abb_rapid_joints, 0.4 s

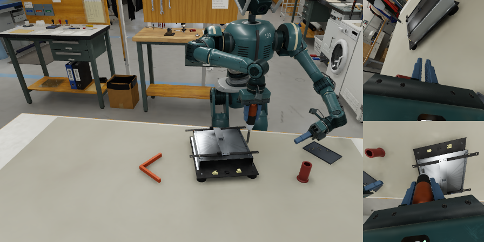R joints 101 26 -99 70 -79 89 44, 563 -153 265, -1 0 -100, 0 -100 0, 34. L joints 36 31 -40 72 107 -64 41, 531 100 99, 11 -89 -43, -55 31 -78, 10. Torso joints 411. Base. Camera 1438 -528 822, -84 9 -53, 11 99 -2
T_ROB_R: MoveAbsJ [100.5,25.8,-99.2,70.4,-79.2,89.0,43.6], vmax, fine, tool0;
T_ROB_R: g_MoveTo 34.3;
T_ROB_L: MoveAbsJ [36.1,31.3,-39.7,71.7,106.8,-63.9,40.9], vmax, fine, tool0;
T_ROB_L: g_MoveTo 9.5;
Set_torso [410.7];
Set_base [0.0,0.0,0.0];

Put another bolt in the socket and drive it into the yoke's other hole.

T_ROB_R: MoveAbsJ [99.1,34.1,-99.9,70.4,-81.1,88.3,35.4], vmax, fine, tool0;
T_ROB_R: g_MoveTo 0.0;
T_ROB_L: MoveAbsJ [34.4,38.2,-41.2,82.8,93.6,-60.4,16.8], vmax, fine, tool0;
T_ROB_L: g_MoveTo 9.8;
